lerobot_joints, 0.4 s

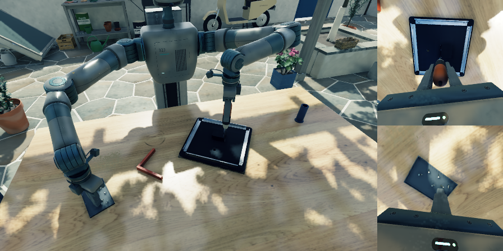R joints 89 43 -100 60 -86 80 -122, 738 -438 23, 0 0 -100, 65 76 0, 0. L joints 109 36 -101 110 -76 85 -41, 556 151 180, 0 0 -100, -92 40 0, 36. Torso joints 597. Base. Camera 1224 -180 743, -74 17 -64, 25 97 -3
{"right_j1.pos": 88.8, "right_j2.pos": 42.6, "right_j3.pos": -99.8, "right_j4.pos": 60.5, "right_j5.pos": -85.6, "right_j6.pos": 80.1, "right_j7.pos": -122.0, "right_grip.pos": 0, "left_j1.pos": 108.5, "left_j2.pos": 35.6, "left_j3.pos": -100.8, "left_j4.pos": 110.4, "left_j5.pos": -76.1, "left_j6.pos": 85.1, "left_j7.pos": -40.6, "left_grip.pos": 28, "t1.pos": 596.9, "forward.pos": 0.0, "left.pos": 0.0, "turn_left.pos": 0.0}

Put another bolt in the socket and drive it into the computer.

{"right_j1.pos": 90.6, "right_j2.pos": 43.8, "right_j3.pos": -100.6, "right_j4.pos": 63.6, "right_j5.pos": -89.5, "right_j6.pos": 78.1, "right_j7.pos": -119.5, "right_grip.pos": 12, "left_j1.pos": 108.6, "left_j2.pos": 35.6, "left_j3.pos": -100.7, "left_j4.pos": 110.4, "left_j5.pos": -76.1, "left_j6.pos": 85.2, "left_j7.pos": -40.6, "left_grip.pos": 0, "t1.pos": 597.1, "forward.pos": 0.0, "left.pos": 0.1, "turn_left.pos": 0.0}
